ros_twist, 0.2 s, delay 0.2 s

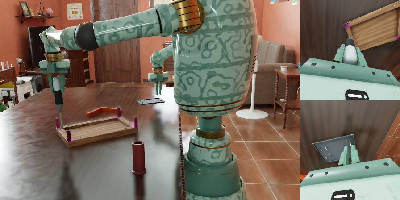R 402 -452 48, 0 1 -100, -77 -64 0, 9. L 594 234 210, 1 -3 -100, -95 -30 0, 32. Base. Camera -227 1250 483, 36 -90 -26, -93 -37 -3

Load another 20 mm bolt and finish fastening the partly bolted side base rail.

right_twist: {linear: {x: 0.000, y: 0.000, z: 0.000}, angular: {x: 0.00, y: 0.00, z: 0.00}}
right_gripper: {position: 0.010}
left_twist: {linear: {x: -0.004, y: -0.001, z: -0.030}, angular: {x: 0.00, y: 0.00, z: 0.00}}
left_gripper: {position: 0.022}
cmd_vel: {linear: {x: 0.000, y: 0.000}, angular: {z: 0.00}}
